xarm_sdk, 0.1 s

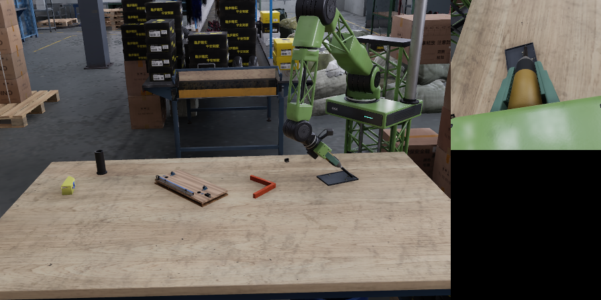R 571 257 92, -68 24 -69, 31 95 2, 34. Base. Camera 1979 1373 845, -56 -74 -37, -79 61 -3
arm.set_servo_cartesian([570.6, 256.9, 91.5, 178.7, -46.3, 162.8])
arm.set_gripper_position(275)
base.move(0.0, 0.0, 0.0)

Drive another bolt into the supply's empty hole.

arm.set_servo_cartesian([570.6, 257.8, 90.6, 162.1, -42.2, 187.0])
arm.set_gripper_position(196)
base.move(0.2, -0.1, 0.0)
